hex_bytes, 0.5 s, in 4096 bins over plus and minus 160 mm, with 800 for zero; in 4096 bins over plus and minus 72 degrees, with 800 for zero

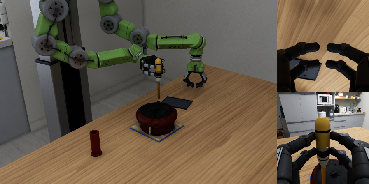R 63 617 1514, 43 0 -90, -90 0 -43, 22, tips 18 -19 145, 18 19 145, -18 19 145, -18 -19 145. L 275 832 1765, -2 100 -8, 97 0 -24, 11, tips 18 14 130, 18 -14 130, -18 -13 130, -18 13 130. Base. Camera 883, -2 43 90, 100 4 0

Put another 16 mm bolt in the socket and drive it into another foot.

8BB8AF85B7A26EF906F1E8008008008008008008008008008008008005AB71B8BE800800800E91800800800800800800800800800800800800800800800
